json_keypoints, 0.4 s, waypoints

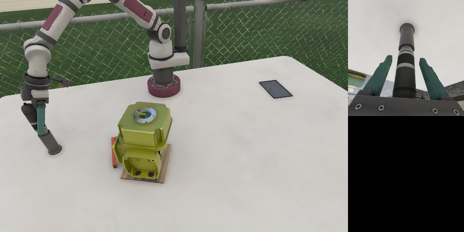R 302 -478 128, 21 -36 -91, 87 49 1, 60. Camera 866 -125 561, -74 15 -65, 22 97 -4
{"arm": {"points": [276.1, -435.5, 237.5, 267.0, -497.9, 127.9, 336.4, -458.6, 128.8]}}

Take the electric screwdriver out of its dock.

{"arm": {"points": [276.6, -435.9, 237.9, 285.1, -488.9, 128.7, 319.8, -469.3, 129.2]}}
